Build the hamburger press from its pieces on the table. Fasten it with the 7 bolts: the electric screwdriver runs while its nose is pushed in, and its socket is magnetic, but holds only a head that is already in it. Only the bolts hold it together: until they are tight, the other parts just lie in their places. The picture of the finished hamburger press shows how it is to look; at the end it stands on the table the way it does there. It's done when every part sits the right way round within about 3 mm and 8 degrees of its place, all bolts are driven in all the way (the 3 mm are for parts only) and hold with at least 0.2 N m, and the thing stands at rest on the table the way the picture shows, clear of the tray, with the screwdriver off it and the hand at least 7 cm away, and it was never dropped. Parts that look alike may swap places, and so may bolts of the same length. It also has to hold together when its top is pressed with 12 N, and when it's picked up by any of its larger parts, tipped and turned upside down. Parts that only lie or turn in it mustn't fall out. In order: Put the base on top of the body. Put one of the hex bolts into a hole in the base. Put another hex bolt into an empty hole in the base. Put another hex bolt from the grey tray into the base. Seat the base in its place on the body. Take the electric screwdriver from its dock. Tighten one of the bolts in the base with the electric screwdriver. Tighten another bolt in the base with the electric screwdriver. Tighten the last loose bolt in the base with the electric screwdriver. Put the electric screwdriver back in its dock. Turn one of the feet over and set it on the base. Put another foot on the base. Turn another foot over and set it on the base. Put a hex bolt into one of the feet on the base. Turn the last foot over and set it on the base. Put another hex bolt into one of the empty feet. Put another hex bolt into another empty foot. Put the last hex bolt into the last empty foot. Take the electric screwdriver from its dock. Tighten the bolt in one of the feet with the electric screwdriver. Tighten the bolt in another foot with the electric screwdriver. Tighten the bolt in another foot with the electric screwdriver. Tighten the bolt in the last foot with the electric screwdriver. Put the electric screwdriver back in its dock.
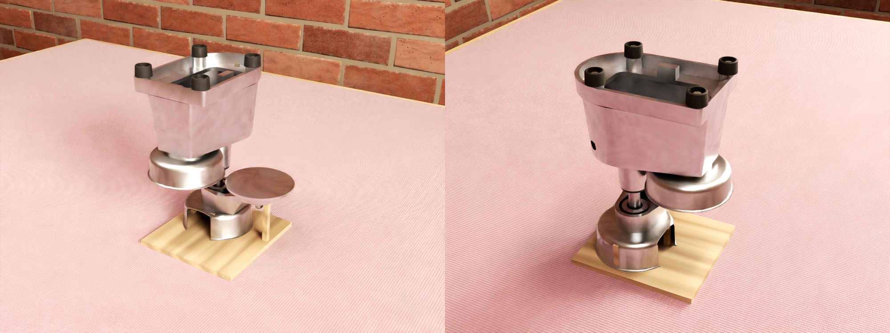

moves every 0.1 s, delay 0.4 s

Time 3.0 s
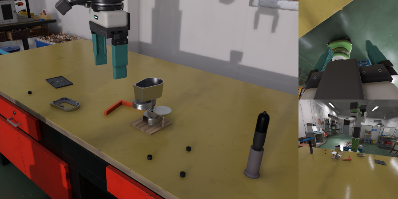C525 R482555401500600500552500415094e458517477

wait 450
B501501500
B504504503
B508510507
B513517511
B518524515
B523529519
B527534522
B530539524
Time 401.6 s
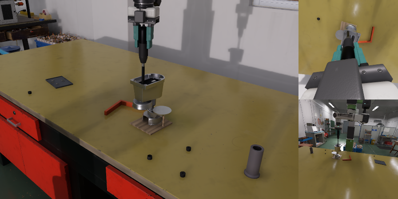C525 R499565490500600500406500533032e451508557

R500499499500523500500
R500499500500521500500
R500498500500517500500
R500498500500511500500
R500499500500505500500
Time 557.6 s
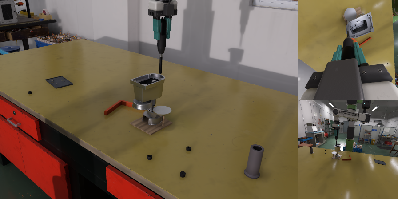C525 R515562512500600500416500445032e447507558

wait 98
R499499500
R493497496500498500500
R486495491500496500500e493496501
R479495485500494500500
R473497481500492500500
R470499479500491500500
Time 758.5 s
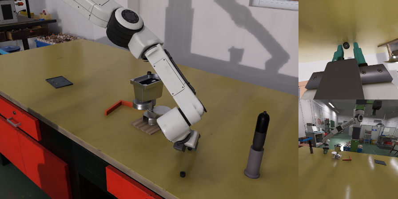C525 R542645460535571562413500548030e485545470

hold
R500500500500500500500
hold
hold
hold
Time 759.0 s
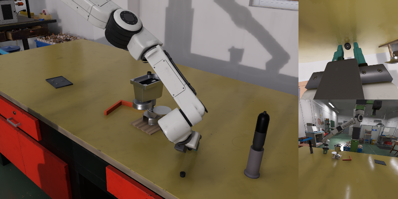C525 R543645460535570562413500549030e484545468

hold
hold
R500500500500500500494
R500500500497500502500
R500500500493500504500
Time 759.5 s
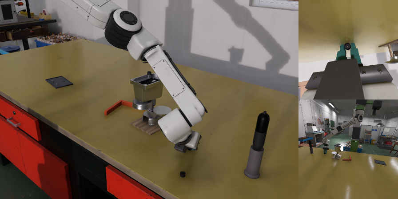C525 R543645460535570562413500549016e484545468

R500501500490500506500
R500501500487500507500
R500501500485500508500
R500501501485500508500
R500500500485500508500e503496530
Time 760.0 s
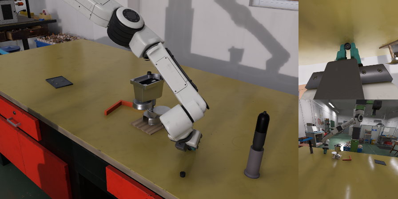C525 R543645460531577556413500549016e486544475

R500501500485500508500
R500501500485500508500
R499502500484500509500
R499502499484500509500
R499502499485500508500
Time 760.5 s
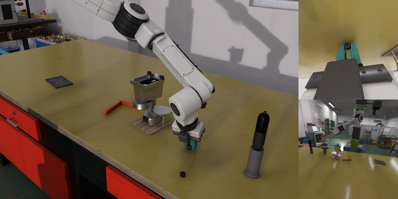C525 R543646460518593533413500549016e489542491

R500501499487500506500
R499501500489500505515
R499501500493500504512
R500500500
hold
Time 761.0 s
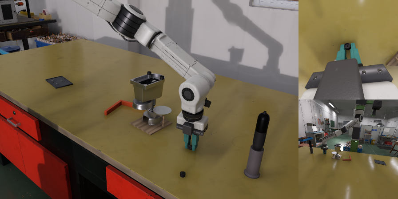C525 R543647460504600507413500549016e486546500

hold
hold
hold
hold
hold
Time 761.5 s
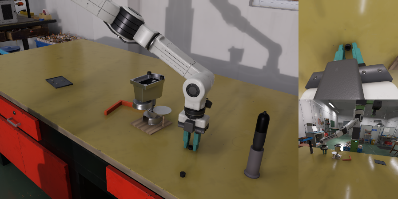C525 R543647459500600500413500549028e485547501

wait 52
R500500500500500500483
hold
hold
hold
hold
hold
R500499500
R499491500
R499481501500499500494
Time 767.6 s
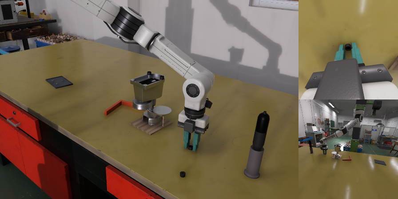C525 R543647460500600501413500549016e485547501

R496468503500495500500e505483526
R493458505500491500500
R491452506500489501500
R491451506500487501500
R491449505500486501500e502475528
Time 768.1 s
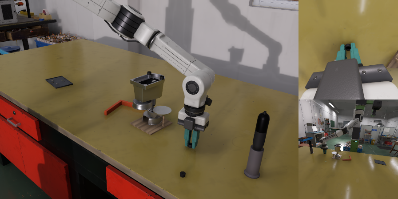C525 R542642460500600501412500548016e486543507

R491448505500487501500
R491449506500487501500
R490450507500486501500e498476522
R488451509500485500500
R484453513500485500500
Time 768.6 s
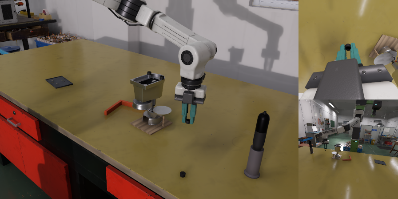C525 R538616463501600501404500528016e487531524

R476460518500484501500
R468469524500483501500e481486534
R462480527500484501500
R460489530500485501500
R459496531500485501500e467501536
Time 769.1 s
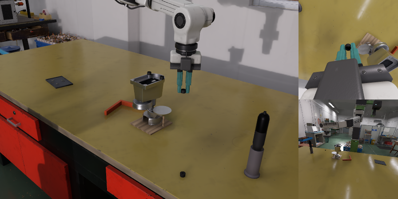C525 R531591468501600500400501502016e483520537

R459499532500486501500
R459504531500486501500
R459509531500486501500
R461516529500486500500e457509526
R464520526500487500500
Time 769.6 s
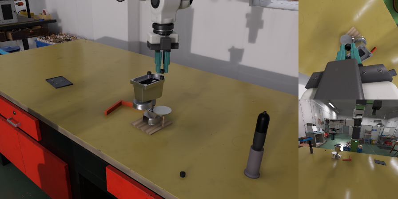C525 R511584484500600500404500473016e467519556

R475522518500491501500
R487520509500495501500
R495514503
hold
hold
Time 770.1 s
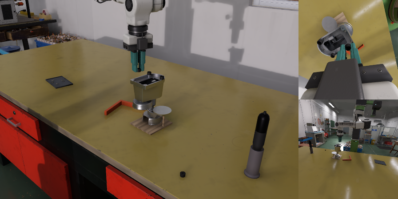C525 R491591499500600500413500451016e446524569

hold
hold
hold
hold
hold
hold
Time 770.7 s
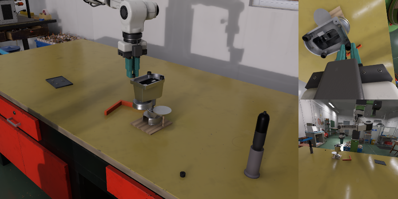C525 R489596500499600500414500449016e444526569

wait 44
R500501500
R500504500
R500506500
R499505500
R499504500
R499503500500500499515
R500502500500500499508
hold
hold
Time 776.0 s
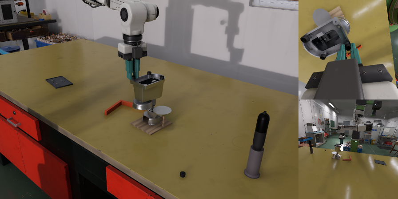C525 R489598500499600500414500449016e444528569

hold
hold
hold
hold
hold
